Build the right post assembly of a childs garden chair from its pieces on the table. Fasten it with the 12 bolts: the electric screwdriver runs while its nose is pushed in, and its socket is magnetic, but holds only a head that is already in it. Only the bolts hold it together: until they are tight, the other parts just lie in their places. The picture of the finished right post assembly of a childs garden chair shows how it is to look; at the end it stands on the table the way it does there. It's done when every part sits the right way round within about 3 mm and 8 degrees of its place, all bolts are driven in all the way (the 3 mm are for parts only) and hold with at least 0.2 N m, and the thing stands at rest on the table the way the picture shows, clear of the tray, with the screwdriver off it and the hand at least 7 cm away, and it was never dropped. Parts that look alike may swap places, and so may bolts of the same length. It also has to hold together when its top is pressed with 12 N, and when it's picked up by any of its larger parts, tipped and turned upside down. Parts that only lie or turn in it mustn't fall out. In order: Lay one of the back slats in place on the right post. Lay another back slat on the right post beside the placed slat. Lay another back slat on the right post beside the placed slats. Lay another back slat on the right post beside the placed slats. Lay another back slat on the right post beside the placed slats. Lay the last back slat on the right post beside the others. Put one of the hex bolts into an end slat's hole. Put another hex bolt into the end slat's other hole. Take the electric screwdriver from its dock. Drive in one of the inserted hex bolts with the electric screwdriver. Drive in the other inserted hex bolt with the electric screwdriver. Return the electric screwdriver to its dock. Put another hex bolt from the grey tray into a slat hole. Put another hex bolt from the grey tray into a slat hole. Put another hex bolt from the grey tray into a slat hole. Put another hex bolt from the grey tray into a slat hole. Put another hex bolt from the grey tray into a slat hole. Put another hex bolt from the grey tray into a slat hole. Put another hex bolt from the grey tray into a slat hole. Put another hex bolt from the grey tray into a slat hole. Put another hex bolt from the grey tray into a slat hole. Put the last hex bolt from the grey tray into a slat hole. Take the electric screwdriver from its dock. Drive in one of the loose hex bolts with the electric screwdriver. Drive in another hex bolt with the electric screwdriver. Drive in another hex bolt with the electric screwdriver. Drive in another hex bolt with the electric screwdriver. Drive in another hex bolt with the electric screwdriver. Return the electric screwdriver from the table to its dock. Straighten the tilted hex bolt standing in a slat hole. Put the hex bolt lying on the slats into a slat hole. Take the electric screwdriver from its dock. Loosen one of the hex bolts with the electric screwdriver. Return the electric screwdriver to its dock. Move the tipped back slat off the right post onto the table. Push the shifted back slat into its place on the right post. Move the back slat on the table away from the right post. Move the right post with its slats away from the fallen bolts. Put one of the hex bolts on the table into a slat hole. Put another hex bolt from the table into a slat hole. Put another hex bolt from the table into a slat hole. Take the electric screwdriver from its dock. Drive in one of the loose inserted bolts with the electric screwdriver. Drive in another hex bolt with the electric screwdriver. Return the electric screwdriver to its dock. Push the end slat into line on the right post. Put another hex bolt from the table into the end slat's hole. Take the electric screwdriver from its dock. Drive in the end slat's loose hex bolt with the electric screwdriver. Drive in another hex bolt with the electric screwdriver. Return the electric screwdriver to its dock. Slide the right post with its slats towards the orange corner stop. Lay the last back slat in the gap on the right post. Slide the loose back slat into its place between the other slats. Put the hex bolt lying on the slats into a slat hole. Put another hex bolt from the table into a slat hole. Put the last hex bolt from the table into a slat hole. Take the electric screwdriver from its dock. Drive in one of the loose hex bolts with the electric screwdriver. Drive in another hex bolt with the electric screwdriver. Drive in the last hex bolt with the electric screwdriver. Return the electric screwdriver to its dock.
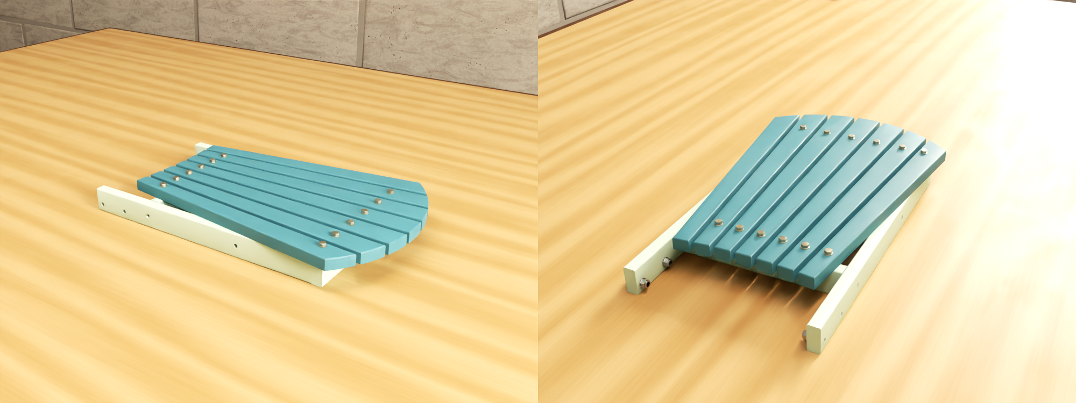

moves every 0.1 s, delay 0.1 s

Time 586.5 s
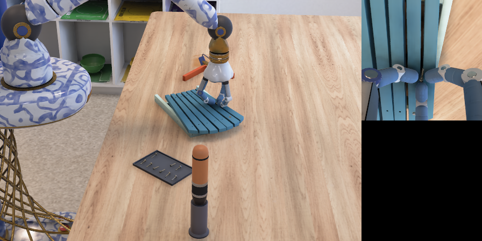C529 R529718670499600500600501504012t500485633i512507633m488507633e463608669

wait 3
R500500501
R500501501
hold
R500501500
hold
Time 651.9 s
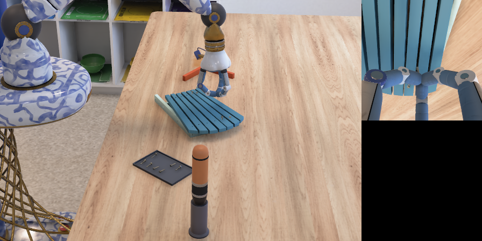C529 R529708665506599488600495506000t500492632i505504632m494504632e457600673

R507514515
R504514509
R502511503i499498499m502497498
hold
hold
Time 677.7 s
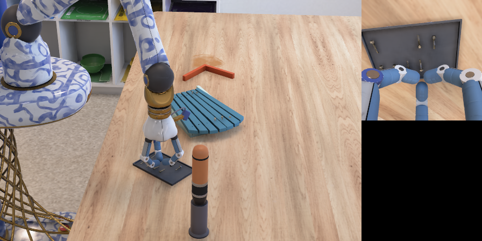C529 R487719586500600501521501402008t500488632i511506633m489506633e456597633

R499510499496504506500
R500514500495504506500
R500514500496503504500
R500512500
R499509500
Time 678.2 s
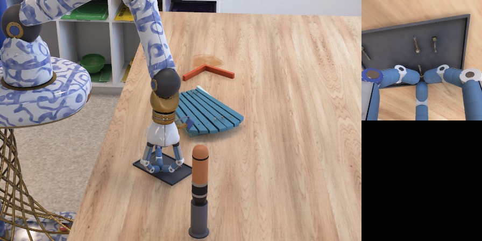C529 R487725586493600495516496401008t500488632i511506633m489506633e461603637

R499505500
hold
Rt500501500i498499500m501499500
Rt500504500i496498500m504498500
Ri496498500
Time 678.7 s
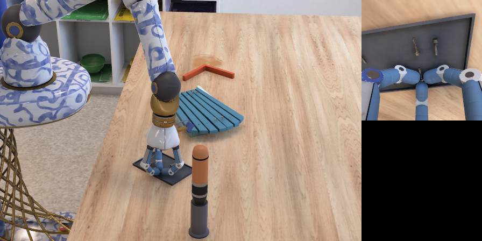C529 R487726586493600494516496401007t500488632i510505632m490506632e462604637

Rt500504500i496498500m504498500
Rt500500499i499499499m501499499
Rt500502498i497498497m503498497
Ri496498496m504497496
Rm504498497
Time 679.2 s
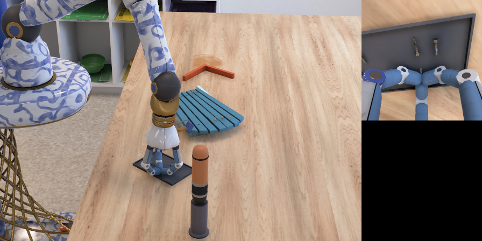C529 R487726586493600494516496401001t500491632i507504632m493504632e462604637

hold
Rt500503498i496498497m505498497
Ri495497496m505497496
Rt500504498i494497496m506497496
hold
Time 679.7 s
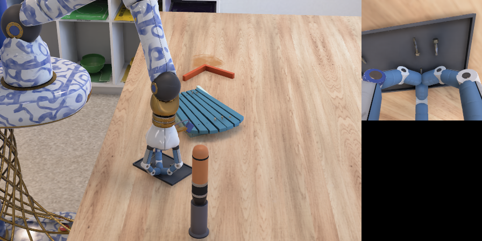C529 R487727586493600494516496401001t500491631i507504632m493504632e462604637

hold
hold
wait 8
R500496500t500503498i495497496m505497496
R500489500
R501480502i495498497m504497497
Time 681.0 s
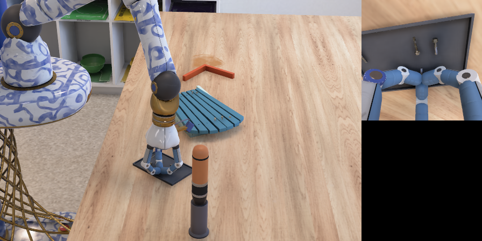C529 R487725586493600494516496401001t500491632i507504632m493504632e461603637

R502472504i496498497
R507467510t500502498m504498497
R511466519
R517472529500493501500
R523483539500483500500m504498498
